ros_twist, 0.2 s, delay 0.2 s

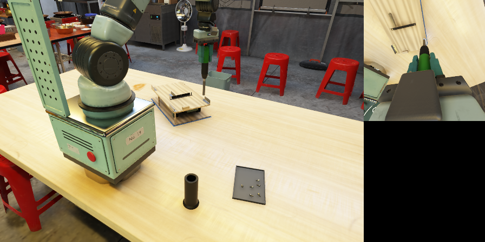R 506 -86 264, 0 0 -100, 84 -54 0, 30. Camera -430 -567 579, 72 46 -51, 54 -84 -1

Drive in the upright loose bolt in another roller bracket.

twist: {linear: {x: -0.014, y: -0.010, z: -0.015}, angular: {x: 0.00, y: 0.00, z: 0.00}}
gripper: {position: 0.000}
